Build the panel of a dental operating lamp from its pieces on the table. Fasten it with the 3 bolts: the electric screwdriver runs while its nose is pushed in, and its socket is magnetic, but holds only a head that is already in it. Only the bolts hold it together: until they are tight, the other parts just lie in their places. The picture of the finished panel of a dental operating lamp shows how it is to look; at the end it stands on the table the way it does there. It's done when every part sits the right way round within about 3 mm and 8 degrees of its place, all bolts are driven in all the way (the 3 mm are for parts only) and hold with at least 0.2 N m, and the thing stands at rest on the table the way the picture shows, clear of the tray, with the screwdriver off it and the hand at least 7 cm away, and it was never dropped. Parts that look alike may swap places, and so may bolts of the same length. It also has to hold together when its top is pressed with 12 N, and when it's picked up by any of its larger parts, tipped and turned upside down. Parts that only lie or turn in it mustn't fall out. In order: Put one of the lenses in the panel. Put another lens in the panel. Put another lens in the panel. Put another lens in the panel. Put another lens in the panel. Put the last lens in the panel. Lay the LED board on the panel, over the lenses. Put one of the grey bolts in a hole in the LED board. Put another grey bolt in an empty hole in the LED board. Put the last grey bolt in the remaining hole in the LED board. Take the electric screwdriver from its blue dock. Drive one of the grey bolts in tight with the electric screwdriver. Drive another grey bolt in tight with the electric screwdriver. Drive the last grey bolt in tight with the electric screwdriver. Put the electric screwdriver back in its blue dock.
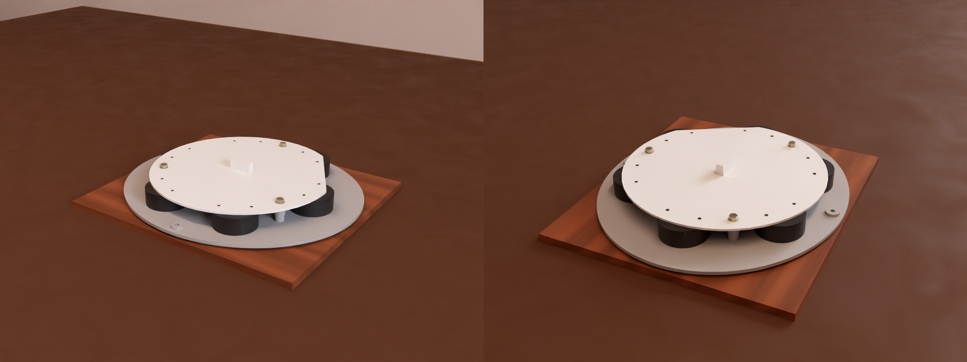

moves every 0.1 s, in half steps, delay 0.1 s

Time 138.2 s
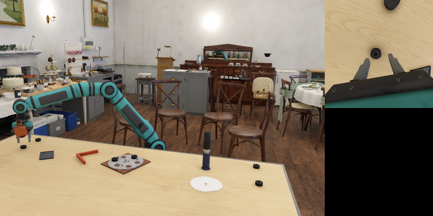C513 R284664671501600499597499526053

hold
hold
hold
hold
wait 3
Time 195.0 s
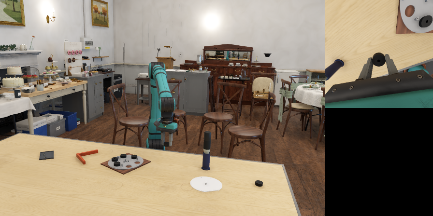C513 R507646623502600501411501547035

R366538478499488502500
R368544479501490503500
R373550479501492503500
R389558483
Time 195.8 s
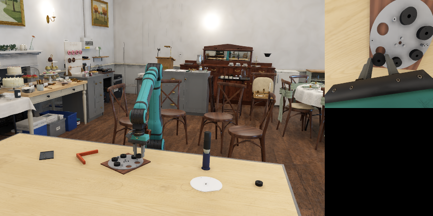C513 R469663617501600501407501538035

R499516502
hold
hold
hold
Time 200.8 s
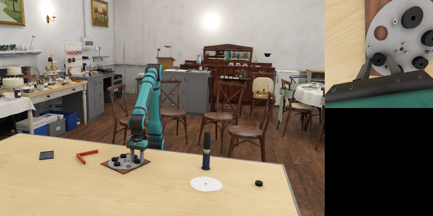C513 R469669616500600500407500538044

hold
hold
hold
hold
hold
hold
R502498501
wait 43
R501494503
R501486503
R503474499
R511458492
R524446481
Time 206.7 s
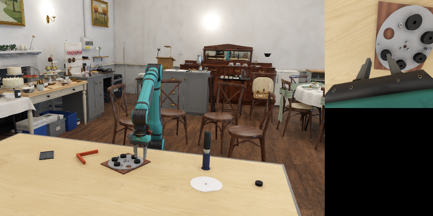C513 R476659609500600501407500536044

R603488406500486500500
R605494402498484499500
R605498402498482499500
R609498404498482499500
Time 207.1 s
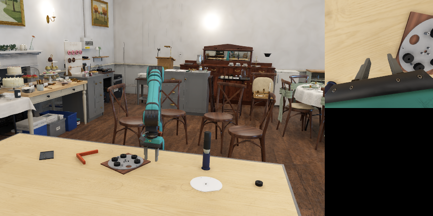C513 R493657594500600501404500529048

R610498407498482499500
R613496409498482499500
R616496415499482497500
R621498420499482497500
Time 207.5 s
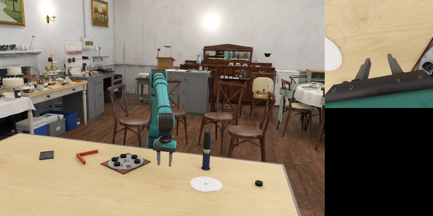C513 R508657580500600501402500520048

R625498429500480500500
R627498437500480500500
R631498443498482499500
R633498452498482499504
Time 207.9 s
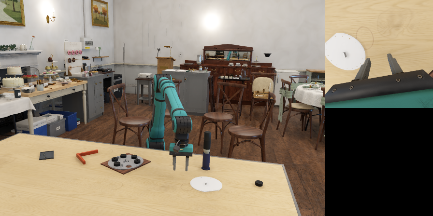C513 R531657566500600501400500508048

R637498461498482499500
R641498470499482497500
R643498480499482497500
R644498487499482497500
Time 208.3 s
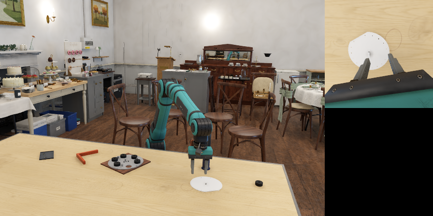C513 R553658560500600501400500498052

R644498494500482500500
R643496500500482500500
R645496506500482500500
R644496507499482497500
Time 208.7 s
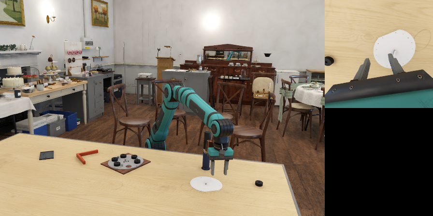C513 R577658558500600501401500488052

R645500510499482497500
R643502509499484497500
R641508508500486500500
R634512509500488500500
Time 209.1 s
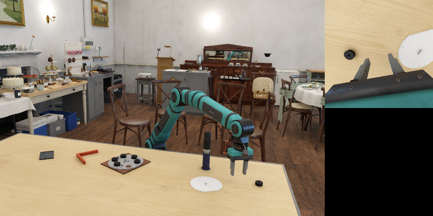C513 R601658560500600501402500479052

R618522509
R594530508
R559532505499498497500
R532528504
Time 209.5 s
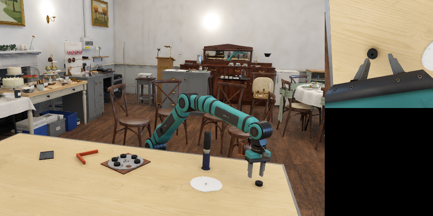C513 R618661561499600501403500475052

R511516501
hold
hold
R499498502
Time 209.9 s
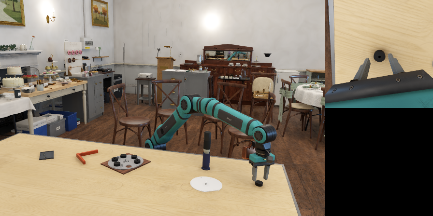C513 R622665561500600501403501474052

hold
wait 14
R497498501500500500496
R496504503
R495510502
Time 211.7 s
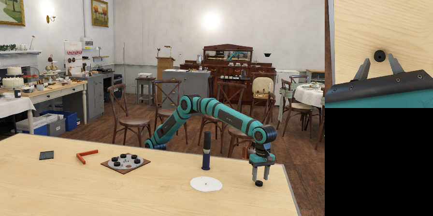C513 R622666561500600501403501474048

R495518502500500500496
R495520502
R496520503
R496516503
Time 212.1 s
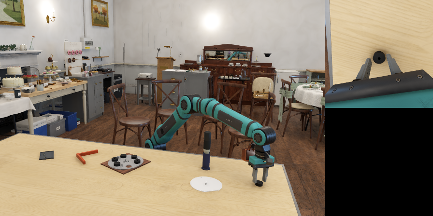C513 R622669561500600501403500474044

R497510501
hold
hold
R499496502500500500496
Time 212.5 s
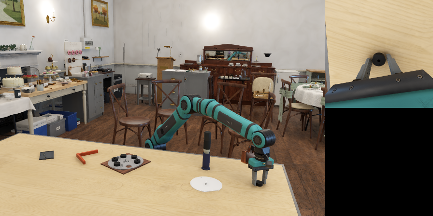C513 R622671561500600501403500474044

hold
hold
R497496501500500500496
hold
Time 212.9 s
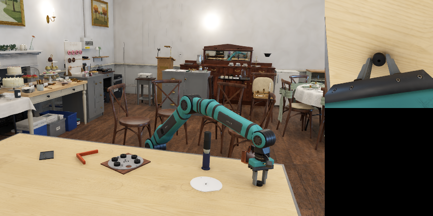C513 R622671561500600501403500474040

R497496501500500500496
hold
R499496502500500500496
hold
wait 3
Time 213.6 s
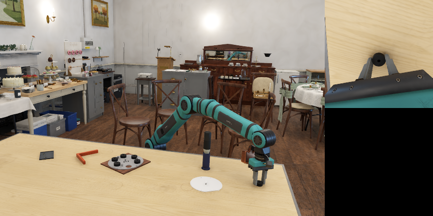C513 R622671561500600501403500474035

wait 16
R497486501
R496472503499500497500
R487450502
R472430501499502497500
R446414498500508500500
